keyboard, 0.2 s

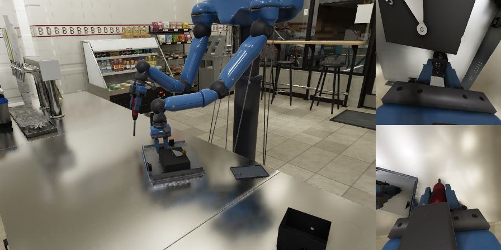R -303 387 1338, -26 94 -22, -65 0 76, 36. L -144 550 1142, 0 100 1, -96 0 -27, 31. Base. Camera 597, -1 35 94, 100 3 0

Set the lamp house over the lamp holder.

R> x36 L> z15
